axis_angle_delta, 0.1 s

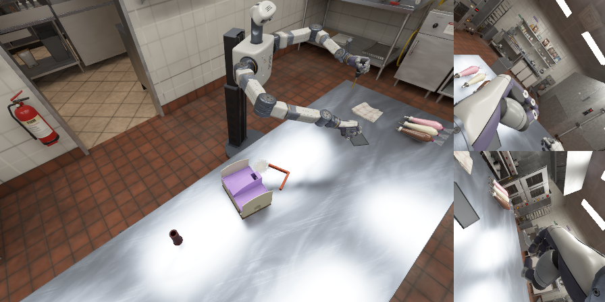R 769 -241 183, 64 -11 -76, 61 68 42, 3, tips 18 34 106, 18 60 108, 7 43 74, -10 40 66, -21 39 59. L 685 139 380, 30 -95 3, -95 -30 -5, 0, tips 18 -32 122, 22 -41 122, 5 -34 118, -10 -39 74, -22 -38 72. Base. Camera 663 -1290 1075, -38 54 -75, 85 52 -7

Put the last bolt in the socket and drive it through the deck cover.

right position: 0.0 -0.1 0.0; rotation: 0.90 -0.43 0.08 0.1; thumb: 0.0 0.0 0.0; index: 0.0 0.0 0.0; middle: 0.0 0.0 0.0; ring: 0.0 0.0 0.0; little: 0.0 0.0 0.0
left position: -0.1 -0.1 0.1; rotation: 0.97 0.24 -0.06 0.3; thumb: 0.3 -1.9 -0.7; index: -0.6 1.5 -0.9; middle: 0.0 0.1 -0.1; ring: 0.0 -0.1 -0.8; little: 0.0 -0.2 -1.2
base: 1.5 4.3 -0.1
